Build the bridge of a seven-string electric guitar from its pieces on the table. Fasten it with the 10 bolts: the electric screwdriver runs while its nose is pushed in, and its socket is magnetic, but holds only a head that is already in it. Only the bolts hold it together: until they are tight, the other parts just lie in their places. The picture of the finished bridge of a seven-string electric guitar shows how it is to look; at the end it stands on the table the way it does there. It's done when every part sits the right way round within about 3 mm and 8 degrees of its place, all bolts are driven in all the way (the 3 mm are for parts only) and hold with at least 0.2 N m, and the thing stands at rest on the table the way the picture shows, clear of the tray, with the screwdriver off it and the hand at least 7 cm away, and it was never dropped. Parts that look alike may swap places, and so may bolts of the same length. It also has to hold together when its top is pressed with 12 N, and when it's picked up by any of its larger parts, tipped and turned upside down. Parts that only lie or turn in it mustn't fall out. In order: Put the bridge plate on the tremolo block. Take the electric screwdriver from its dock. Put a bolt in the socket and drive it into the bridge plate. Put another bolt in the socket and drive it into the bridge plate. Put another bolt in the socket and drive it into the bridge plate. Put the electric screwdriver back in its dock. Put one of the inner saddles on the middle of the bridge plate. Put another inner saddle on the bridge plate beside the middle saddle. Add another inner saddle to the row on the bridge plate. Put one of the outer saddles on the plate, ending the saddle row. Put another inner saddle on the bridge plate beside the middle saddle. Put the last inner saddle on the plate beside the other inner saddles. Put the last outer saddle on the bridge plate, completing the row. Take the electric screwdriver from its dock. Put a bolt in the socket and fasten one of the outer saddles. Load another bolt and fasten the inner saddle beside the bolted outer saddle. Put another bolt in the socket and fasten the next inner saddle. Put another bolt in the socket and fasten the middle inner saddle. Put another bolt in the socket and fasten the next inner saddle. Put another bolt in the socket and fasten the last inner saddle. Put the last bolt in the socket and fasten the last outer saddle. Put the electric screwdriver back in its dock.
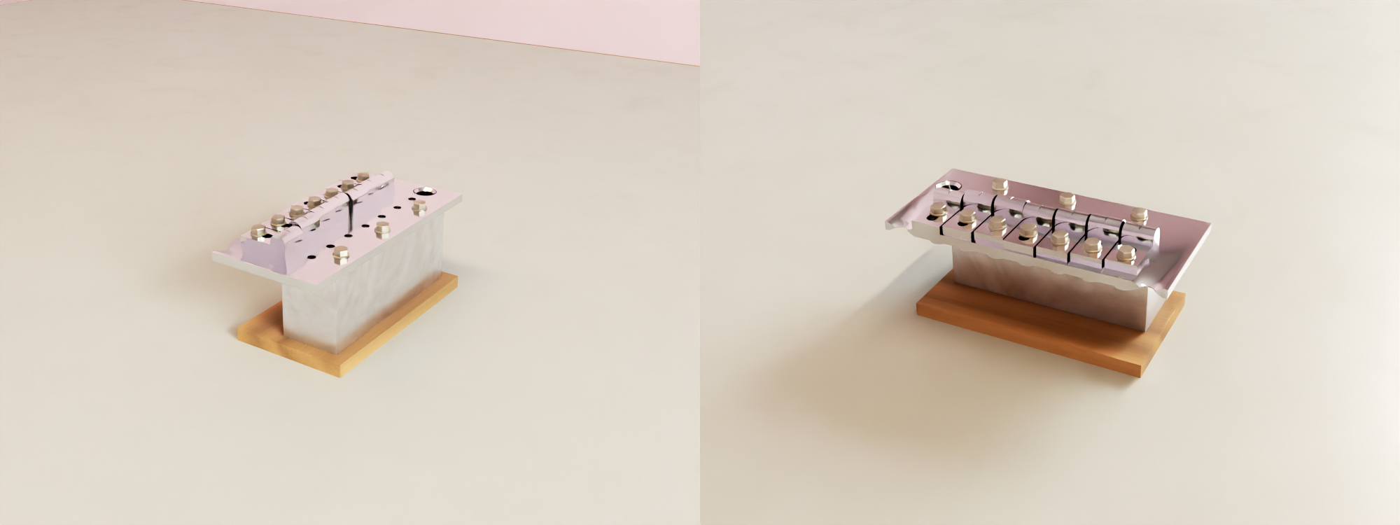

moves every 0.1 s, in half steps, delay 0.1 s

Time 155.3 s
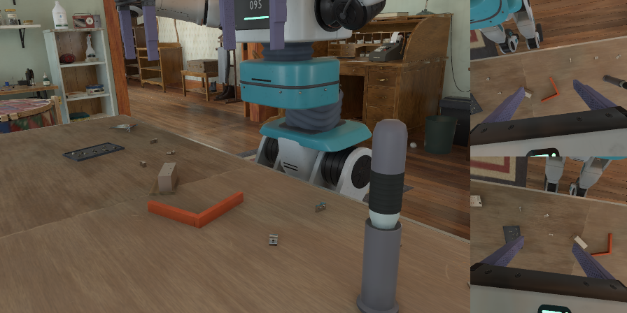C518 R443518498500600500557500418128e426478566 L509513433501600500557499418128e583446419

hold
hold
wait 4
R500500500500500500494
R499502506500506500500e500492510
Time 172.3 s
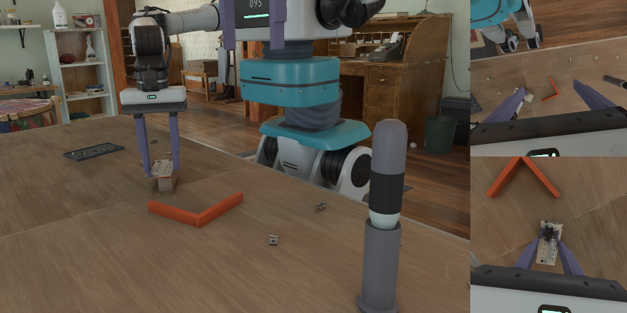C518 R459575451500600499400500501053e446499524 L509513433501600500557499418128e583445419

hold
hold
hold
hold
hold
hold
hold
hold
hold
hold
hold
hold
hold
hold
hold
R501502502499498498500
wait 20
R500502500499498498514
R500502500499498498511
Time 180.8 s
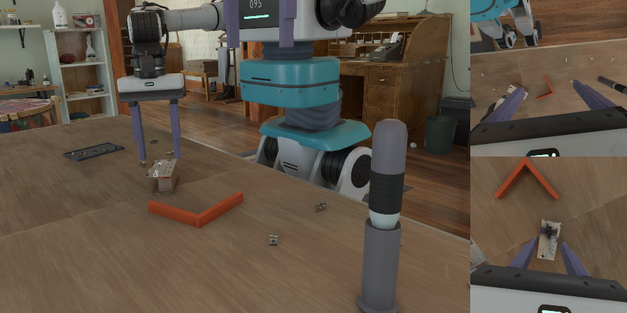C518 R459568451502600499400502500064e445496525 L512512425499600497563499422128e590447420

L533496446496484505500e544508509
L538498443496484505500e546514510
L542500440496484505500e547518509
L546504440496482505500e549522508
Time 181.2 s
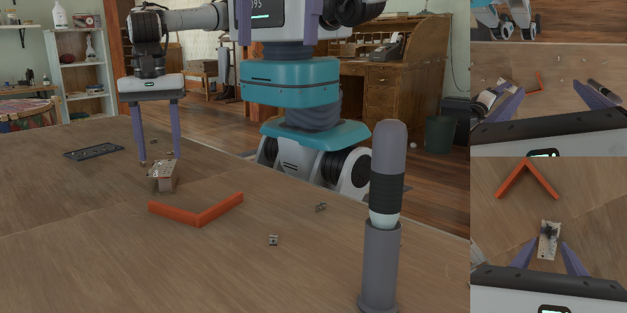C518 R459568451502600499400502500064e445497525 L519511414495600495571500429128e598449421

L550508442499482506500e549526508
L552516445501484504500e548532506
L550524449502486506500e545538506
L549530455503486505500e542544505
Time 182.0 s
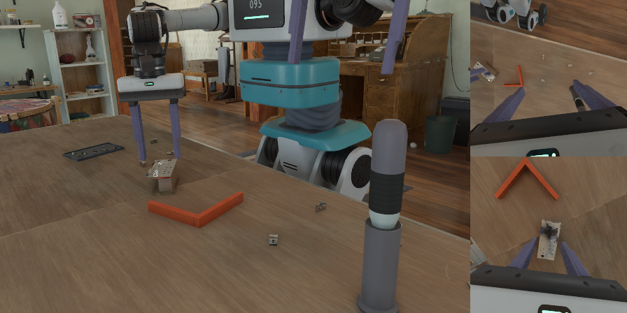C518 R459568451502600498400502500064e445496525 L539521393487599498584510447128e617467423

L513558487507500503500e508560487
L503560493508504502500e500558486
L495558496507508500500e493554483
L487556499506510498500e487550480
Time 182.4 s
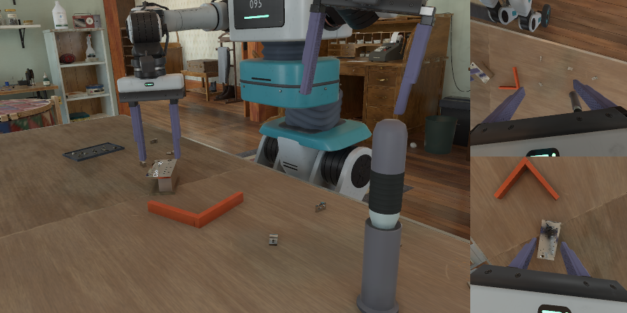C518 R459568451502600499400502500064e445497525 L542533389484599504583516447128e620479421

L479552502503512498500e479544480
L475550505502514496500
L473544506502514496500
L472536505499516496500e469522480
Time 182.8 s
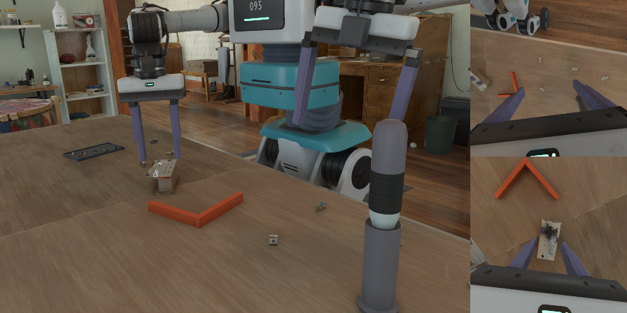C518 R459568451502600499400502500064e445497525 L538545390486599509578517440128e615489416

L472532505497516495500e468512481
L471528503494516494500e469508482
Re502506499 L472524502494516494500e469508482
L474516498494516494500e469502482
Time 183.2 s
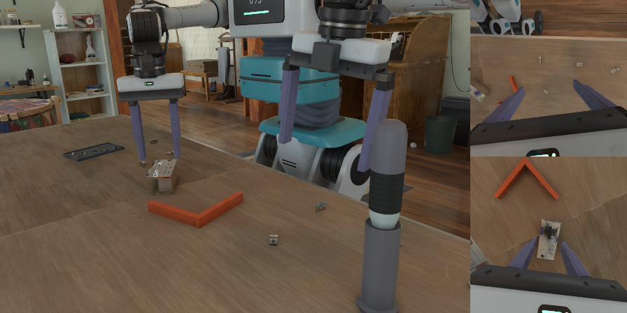C518 R459568451502600499400502500064e445495525 L531553391492599509570512430128e606494411

L479510497494514494500
L483508497493512493500e474496486
L487508495493512493500
L488504493494510494500e482492491
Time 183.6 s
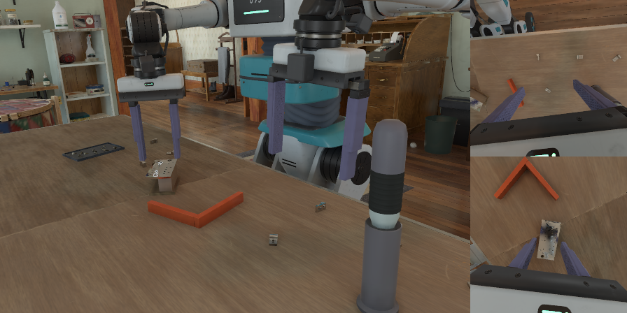C518 R459568451502600499400502500064e445496525 L526555390497600504563505422128e600494408

L491504497495508496500
L492500496496506498500
L496502498496504498500e491492497
L496500498
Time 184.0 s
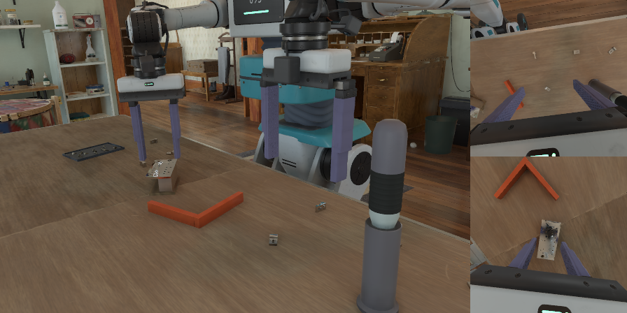C518 R459568451502600499400502500064e445496525 L524556389501600501558500419128e597493407

L497500499499502498500
hold
L502500499500500500500
hold
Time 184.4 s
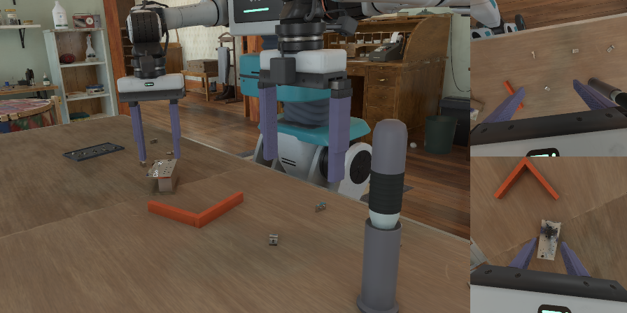C518 R459568451502600499400502500064e445496525 L524556389502600500557499418128e597492407

hold
hold
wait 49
R500500500500500500497 L500500500500500500489
R498496501500500500507 L501492497499500503500
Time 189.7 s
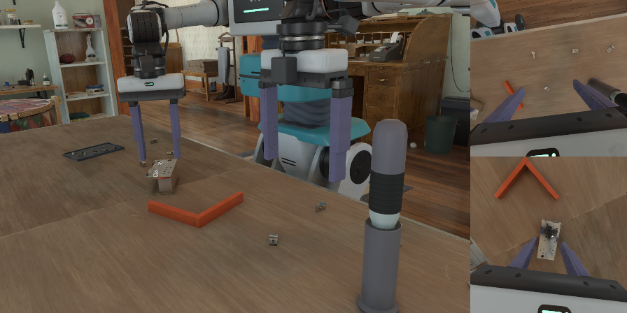C518 R459568451502600499400502500064e445496525 L524556389501600500557499418128e597492407

R496492505500498500490 L503480493498502504478
R491490518500496500492 L508464490497502507500
R482492531500494500484 L510448486495504511468
R471492543500488500500 L514430478492504513500
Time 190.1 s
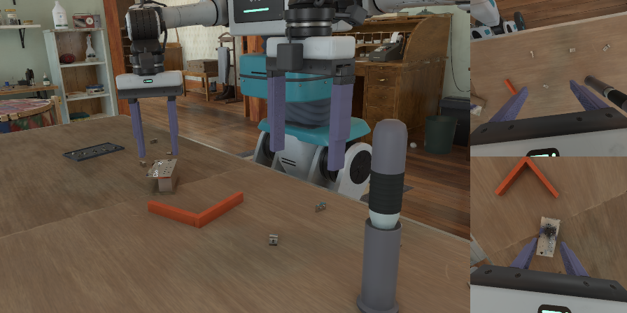C518 R457567455502600498400501497045e442495529 L525549387496600498556500417096e601490408

R465494555500484500492 L520416472491506516489
R454494567501482502500 L524408467491506518500
R448496576501478502492 L527408465491506518495
R446498580502476499500 L534420460490506517500
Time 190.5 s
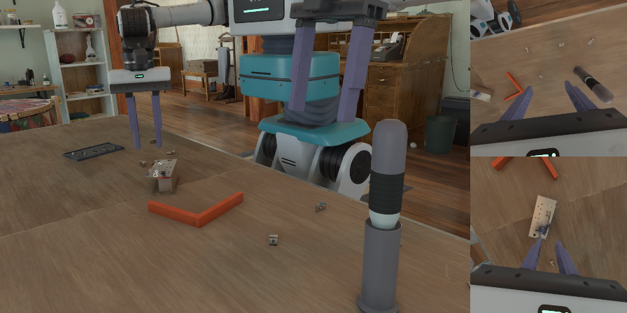C518 R449565467501600498401500485029e435494539 L530532381484598492553501415080e607488411

R446502585502476499492 L539436454488506518500
R447502586503478501500 L545452445488506518500
R448502588503478501493 L552464438488506518500
R446502587500476500500 L559480434490506517500
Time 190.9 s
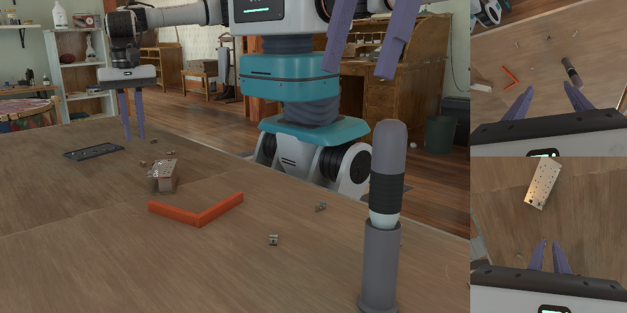C518 R437565485501600499405500467014e427493558 L539518370470594485548501412080e616486417

R443502587500476500500 L558492432490504517500
R445500586503478501500 L545506438490504514500e523504520
R447500586503478501500 L528518445492504510500
R449504585502476499500e505492579 L507532457494502506500
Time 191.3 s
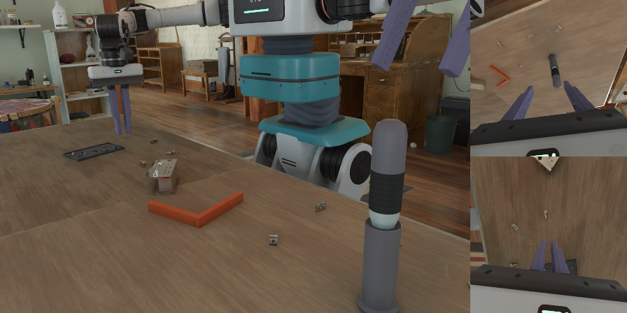C518 R423566507500600499414500449014e424493582 L550518354458588480544500410080e624486423

R451508581502476499500 L491542470495500503500e500500500
R452520576501476502500e509500564 L483554478497498502500
R453528570501478502500 L476560482e489512491
R459530557501480502500 L474548486
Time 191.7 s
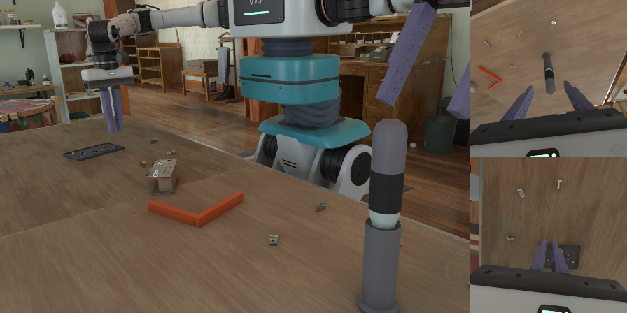C518 R412569524500600499425499434014e426492597 L547529349456587478544500410080e623487422

R470542549503484501500 L480540492
R480544535502488499500 L484532494
R486536522500490500500 L488520493
R492526513 L495510496
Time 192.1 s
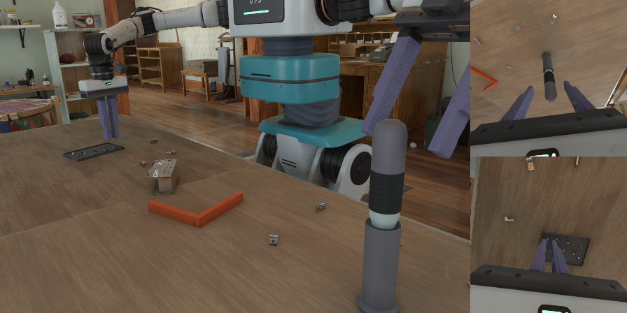C518 R407578532501600499432500427014e428495602 L543536347456587478544499410080e621487420

R497518507
hold
hold
hold
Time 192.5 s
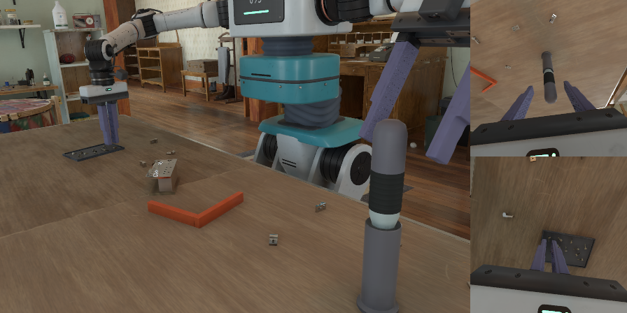C518 R407580533500600499432500427014e428496603 L543537347456587478544499410080e621487420

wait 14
R500502500500500500495 L497502499500500500490
L493508497
R498506501 L490516492500500500480
R499508503 L484524491
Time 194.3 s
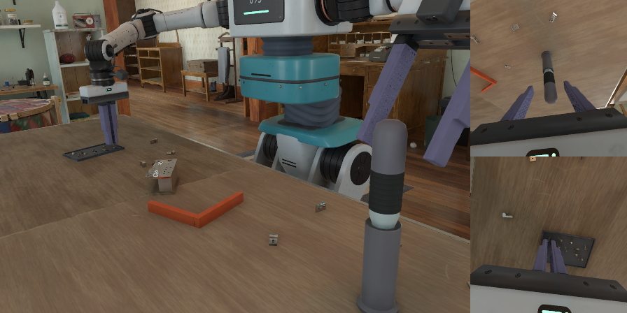C518 R407581533500600499432500427007e428496603 L542538347456587478544499410072e620487420

R499512503500502500500 L481530489500500500490
R500512500 L482534488
R500512500 L482534488500500500497
R500510500 L484532491
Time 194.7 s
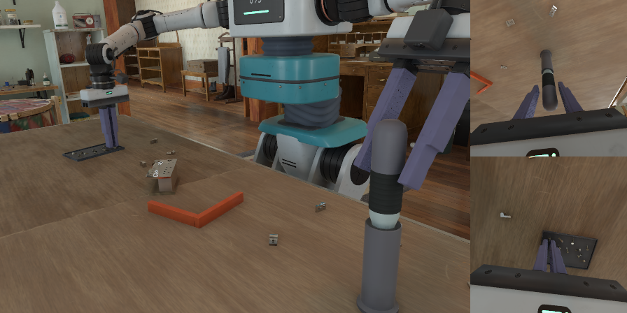C518 R407583533500600499431500427007e428497602 L538545344456587478544500410048e617488417

R500506500500500500493 L487526492
L491516494
L493508497
L497504499
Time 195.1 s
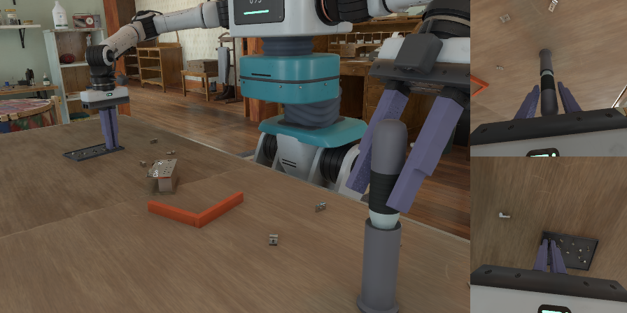C518 R407584533500600500431500427007e428497602 L535549343456587478544500410048e614489415

hold
hold
R500502500 L500500500500500500460
L500500500500500500460
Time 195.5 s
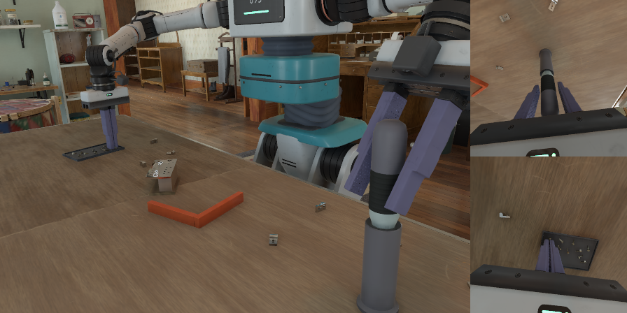C518 R407584533500600500431500427002e428497602 L535550343456587478544500410048e614489415

L500500500500500500460
L500500500500500500465
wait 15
R500500500 L500498500
R500496500 L500492500
R502488499499500498500 L500480500
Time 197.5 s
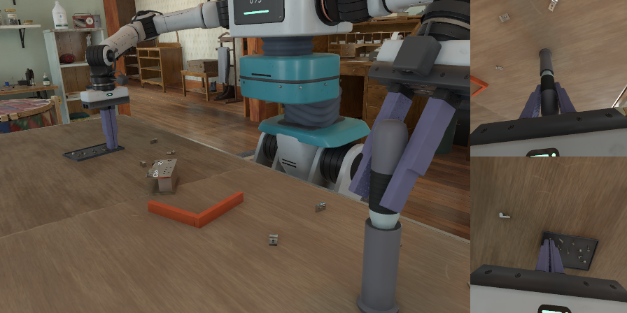C518 R407584533500600500431500427002e428497602 L535550342456587478544500410034e614489415

R507476496493502497500 L499464498
R514466488487504495500 L501452497
R520456479481506489500 L500440500
R526448470473508485500 L500432500
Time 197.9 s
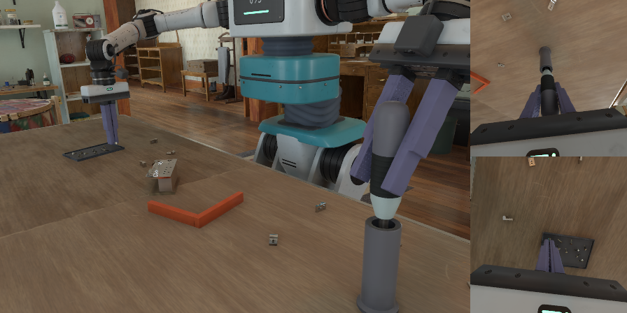C518 R409578531503600493430497429002e429495607 L535542342456587478544500410034e614489415

R536446461468510481500 L499426498
R546452454463510477500 L499424498
R550462449460510476500 L499426498
R553470447459512475500 L496430505
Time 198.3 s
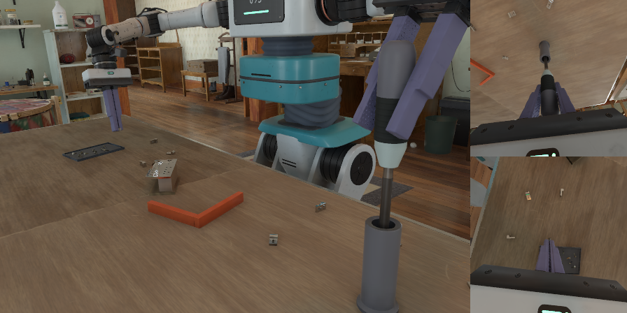C518 R417567522516593467424490436002e433495615 L535526342456587478544500410034e610488413

R554478441460512474500 L490436514
R554484437462510473500 L485446525
R557490437462508473500 L474460540
R559492438459508472500e507522507 L464472554
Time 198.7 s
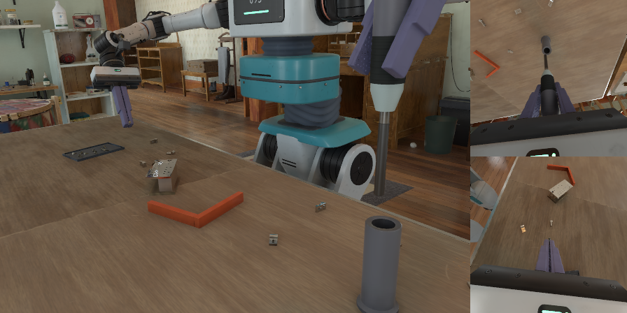C518 R428563511528578444418489445002e435498618 L534514345456587478544500410034e608488412

R561494440461508471500 L457486568
R558496439463508470500 L450494580
R561500437464506471500 L443498587
R559500438465506473500 L440498589
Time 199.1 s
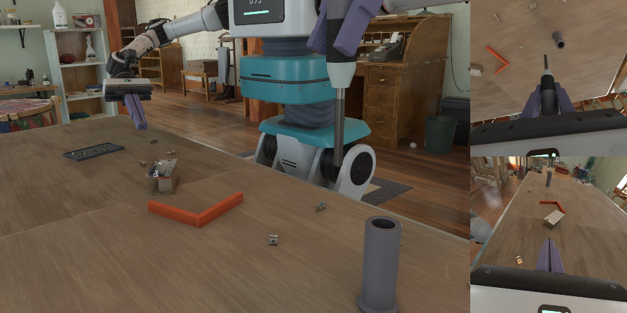C518 R441562497538551423412493452002e436505617 L524511359456587477545499411034e609488412

R554498441469506475500 L442500590
R547496449474504479500 L446500587e482496491
R537496458480502485500 L447502586
R528496467488502489500 L447504586
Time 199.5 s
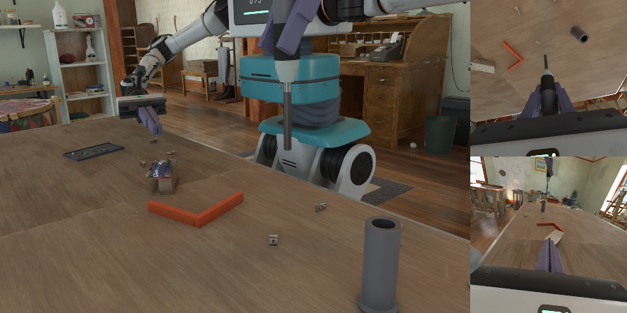C518 R453561484542524412410499457002e439520612 L512511378456587477545499411034e606488411

R516498477494502494500 L446506587
R508498487 L444504589e448496480
R501498494 L445502586
L445500583e432492481
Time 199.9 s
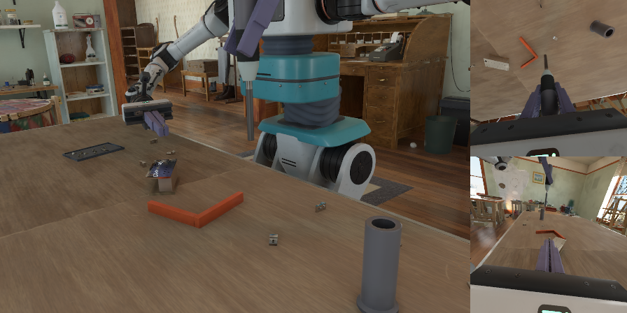C518 R457561478542516411409501458002e440525608 L498512400456587477545499410034e593487405

L446500585
L447500589e416490487
L446500592
L445498593
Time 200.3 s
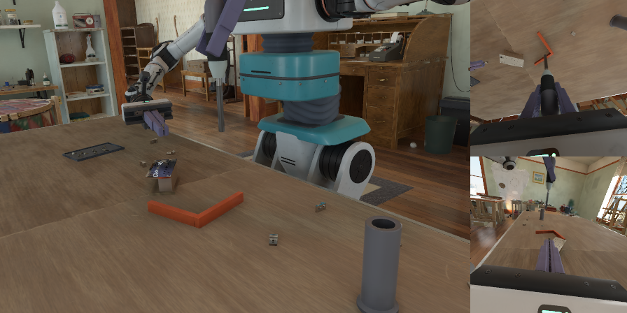C518 R457561478542517411409501458002e440525608 L488513416456587477545499410034e580486403

L446502592e400482505
L450506590
L450506587
L447504586
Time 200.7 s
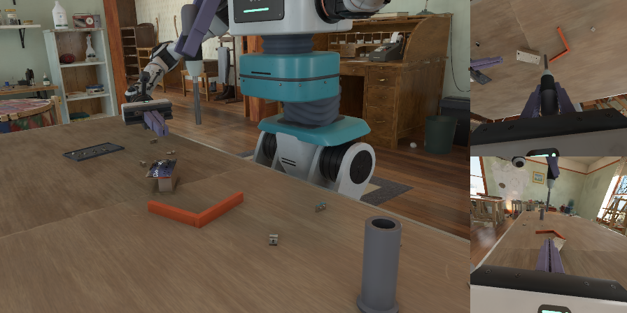C518 R457561478542517411409501458002e440525608 L476514436456587477545499411034e557482404

L448500584e407480537
L451498584e422460541
L453500585e428458547
L454502582501502502500
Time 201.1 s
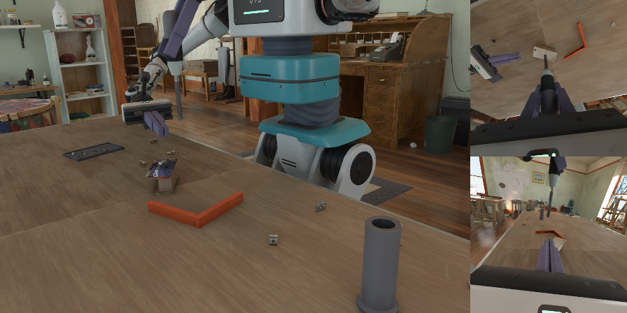C518 R457561478542517411409501458002e440526609 L464515455456587477545499411034e536477412

L456506571
L464510558
L475512546
L484510533
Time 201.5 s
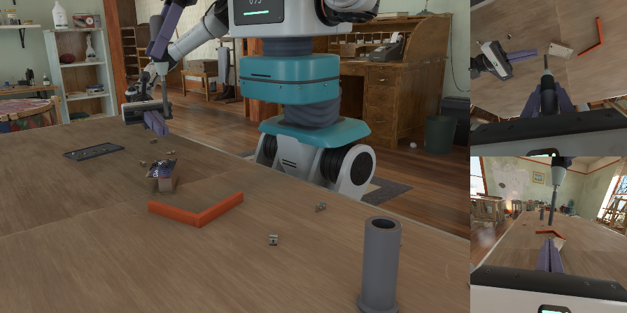C518 R457561478542517411409501458002e440526609 L455516471456587478544499410034e522474422

L490508517
L494508506
hold
hold
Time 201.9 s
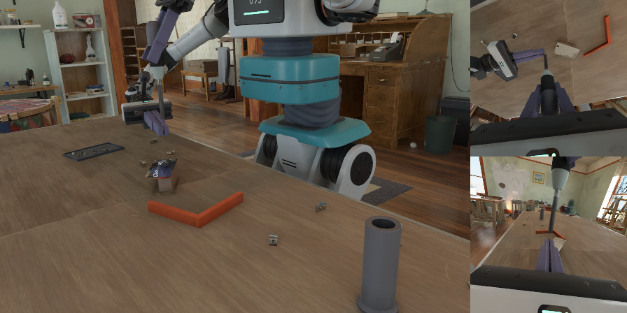C518 R457561478542517411409501458002e440526609 L452519475456587478544500410034e518475426

hold
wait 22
L501500502
L499504503
L499508503
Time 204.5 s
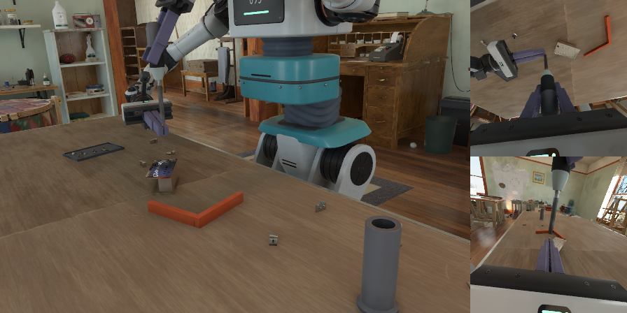C518 R457561478542517411409501458002e440526609 L452519476456587478544500410034e518475426

L500508500
L501506502
L501506502
L501506502
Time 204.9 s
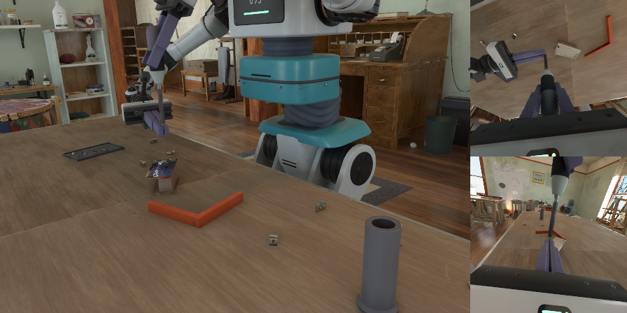C518 R457561478542517411409501458002e440526609 L452521476456587478544500410034e518476426

L501504502
L500504500e500496500
L500506500
L500506500
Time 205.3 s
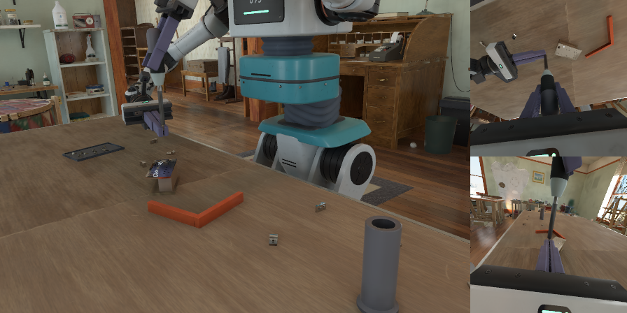C518 R457561479542517411409501458002e440525609 L452522476455587478544500410034e518476426

R502496499497498499500 L503508501
hold
L501506502
L500506500
